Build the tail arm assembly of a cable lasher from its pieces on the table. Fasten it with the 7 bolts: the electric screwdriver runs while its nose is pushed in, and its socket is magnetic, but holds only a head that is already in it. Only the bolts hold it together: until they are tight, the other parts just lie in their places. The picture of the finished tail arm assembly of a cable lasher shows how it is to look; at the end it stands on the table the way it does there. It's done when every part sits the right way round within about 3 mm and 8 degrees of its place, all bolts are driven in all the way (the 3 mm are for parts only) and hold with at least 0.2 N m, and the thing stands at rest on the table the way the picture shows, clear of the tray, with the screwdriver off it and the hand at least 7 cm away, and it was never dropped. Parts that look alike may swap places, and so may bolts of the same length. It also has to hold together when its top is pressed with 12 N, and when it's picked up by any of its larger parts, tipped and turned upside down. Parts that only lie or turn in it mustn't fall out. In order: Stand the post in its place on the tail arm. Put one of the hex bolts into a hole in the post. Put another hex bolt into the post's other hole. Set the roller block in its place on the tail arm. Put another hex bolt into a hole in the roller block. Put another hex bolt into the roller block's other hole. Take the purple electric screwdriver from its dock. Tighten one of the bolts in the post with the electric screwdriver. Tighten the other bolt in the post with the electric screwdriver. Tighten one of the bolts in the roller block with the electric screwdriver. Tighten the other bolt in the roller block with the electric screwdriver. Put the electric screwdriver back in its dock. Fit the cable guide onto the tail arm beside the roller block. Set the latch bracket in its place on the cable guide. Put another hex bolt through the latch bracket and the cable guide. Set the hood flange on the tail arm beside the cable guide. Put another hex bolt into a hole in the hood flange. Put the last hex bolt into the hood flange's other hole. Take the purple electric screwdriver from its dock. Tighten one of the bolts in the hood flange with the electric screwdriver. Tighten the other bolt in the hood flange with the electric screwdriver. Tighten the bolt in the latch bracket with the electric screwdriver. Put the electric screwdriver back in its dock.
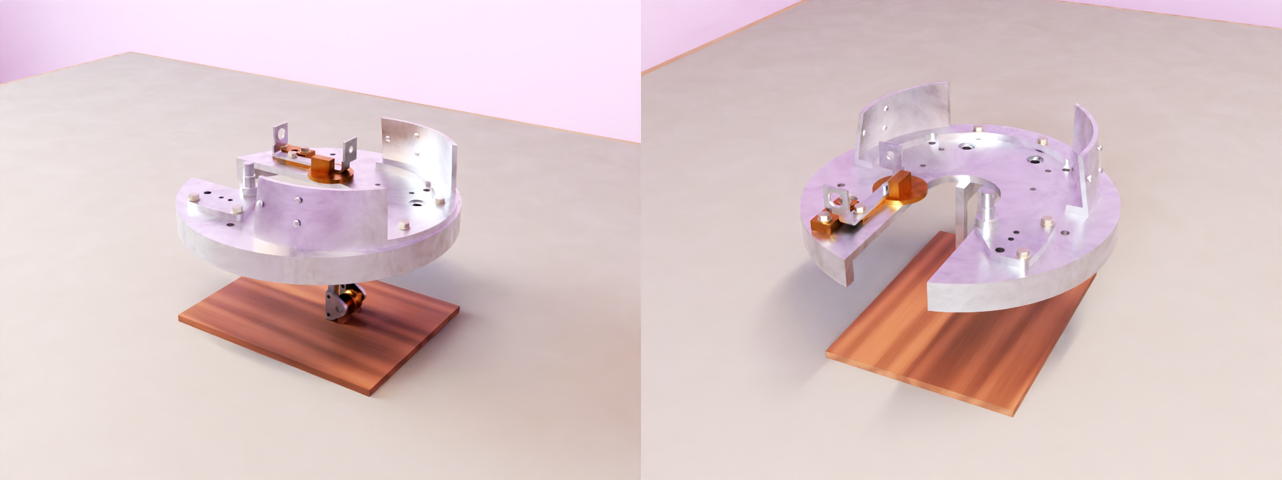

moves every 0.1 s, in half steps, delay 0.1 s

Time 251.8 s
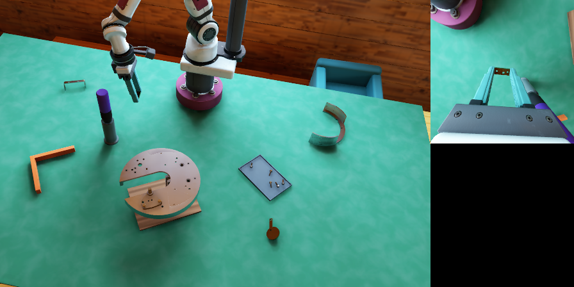C551 R453730485518598500495501400035

R509488481499462498500
R508490480499462498500
R507490478500462500500
R505490477500464500500
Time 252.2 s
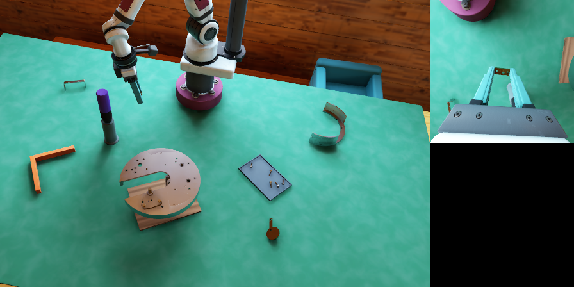C551 R456727480518598506527501404035

R504490475499464498500
R502490472499462498500
R501492470499462498500
R500492468500462500500
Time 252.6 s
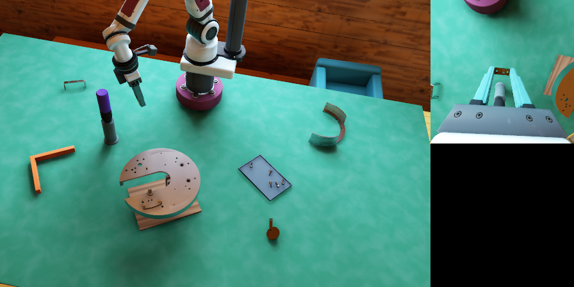C551 R457725475516598510549501413035

R498492467500462500500
R499492464499464498500
R498494462499464498500
R497494458499462498500
